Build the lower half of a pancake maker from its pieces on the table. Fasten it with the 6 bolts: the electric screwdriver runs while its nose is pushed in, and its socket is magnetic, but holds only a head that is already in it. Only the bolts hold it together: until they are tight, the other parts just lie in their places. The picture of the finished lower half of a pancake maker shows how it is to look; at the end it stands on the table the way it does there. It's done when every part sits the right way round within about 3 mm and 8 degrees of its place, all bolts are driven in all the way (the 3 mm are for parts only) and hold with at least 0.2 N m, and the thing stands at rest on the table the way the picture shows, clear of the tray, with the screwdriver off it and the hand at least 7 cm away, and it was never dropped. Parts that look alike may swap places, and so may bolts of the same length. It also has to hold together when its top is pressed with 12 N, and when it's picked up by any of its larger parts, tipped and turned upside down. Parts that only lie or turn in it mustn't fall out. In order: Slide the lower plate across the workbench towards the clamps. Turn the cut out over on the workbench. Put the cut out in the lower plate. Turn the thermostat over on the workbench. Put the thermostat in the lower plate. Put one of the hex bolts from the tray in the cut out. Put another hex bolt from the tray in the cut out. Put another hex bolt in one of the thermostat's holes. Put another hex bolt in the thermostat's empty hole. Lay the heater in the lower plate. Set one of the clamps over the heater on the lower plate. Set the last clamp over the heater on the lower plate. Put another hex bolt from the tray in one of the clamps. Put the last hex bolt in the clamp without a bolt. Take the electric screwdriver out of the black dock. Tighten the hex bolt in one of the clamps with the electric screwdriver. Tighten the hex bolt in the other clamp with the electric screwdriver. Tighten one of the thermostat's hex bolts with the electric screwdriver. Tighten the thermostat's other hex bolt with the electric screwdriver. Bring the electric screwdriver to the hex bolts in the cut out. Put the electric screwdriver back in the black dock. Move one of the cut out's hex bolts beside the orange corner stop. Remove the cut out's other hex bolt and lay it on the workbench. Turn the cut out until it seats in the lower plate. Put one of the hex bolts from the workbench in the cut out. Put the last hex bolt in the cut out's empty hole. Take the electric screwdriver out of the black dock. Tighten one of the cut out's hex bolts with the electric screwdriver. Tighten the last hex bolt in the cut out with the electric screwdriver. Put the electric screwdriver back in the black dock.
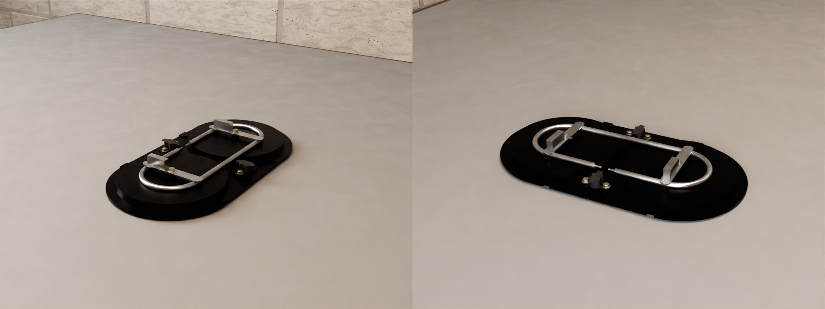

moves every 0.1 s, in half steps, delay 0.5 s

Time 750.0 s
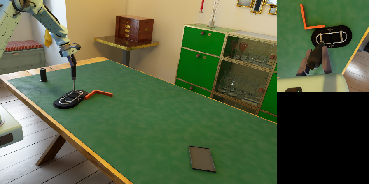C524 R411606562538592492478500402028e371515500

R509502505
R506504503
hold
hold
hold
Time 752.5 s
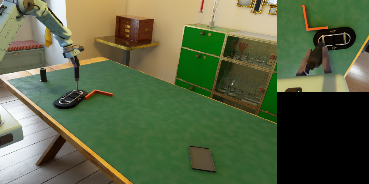C524 R415609564538592492478500402028e374518503

hold
hold
hold
R498500500
R496500500
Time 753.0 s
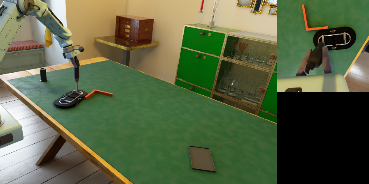C524 R415609564538592492478500402028e374518504

hold
hold
R498498498
R498498496
R502500498
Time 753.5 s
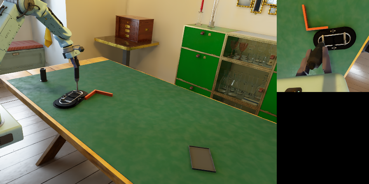C524 R415609564538592492478500402028e374518504

R504500500
R504500502
R502498504
R500498504
R496500502
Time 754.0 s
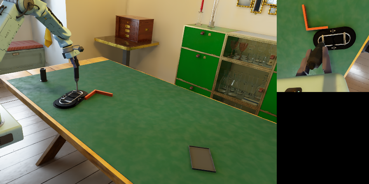C524 R415609564538592492478501402028e374518503

hold
hold
R498500500
R498500498
hold
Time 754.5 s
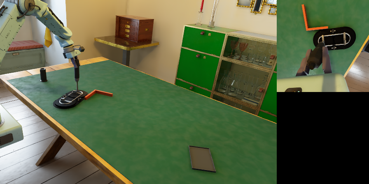C524 R416609565537592491478499402028e374518504

R500502500
hold
hold
hold
hold
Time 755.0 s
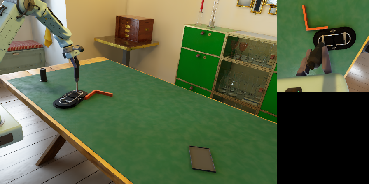C524 R415609564538592492478500402028e374518504

hold
hold
hold
hold
R500506500
